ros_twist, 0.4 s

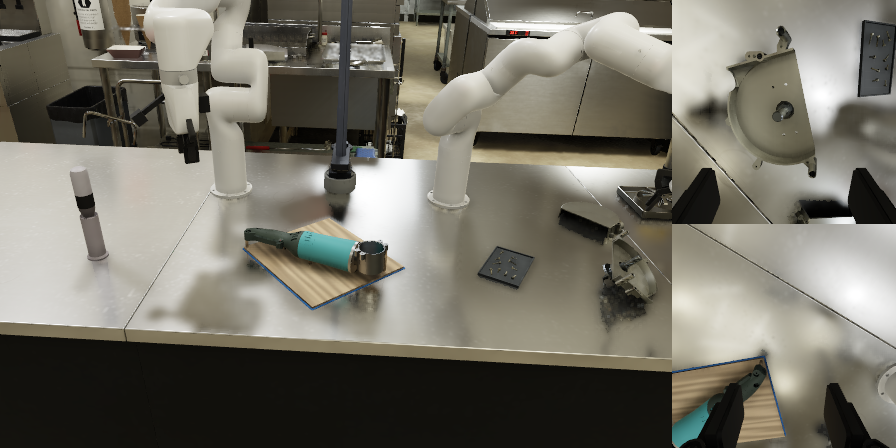R 399 -330 261, 0 0 -100, -87 -49 0, 60. L 466 726 175, -4 -41 -91, -48 -79 38, 89. Camera 1468 48 674, -88 -3 -48, -5 100 3

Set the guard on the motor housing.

right_twist: {linear: {x: 0.000, y: 0.000, z: 0.000}, angular: {x: 0.00, y: 0.00, z: 0.00}}
right_gripper: {position: 0.060}
left_twist: {linear: {x: 0.017, y: -0.008, z: -0.086}, angular: {x: -0.41, y: 0.05, z: 0.05}}
left_gripper: {position: 0.047}
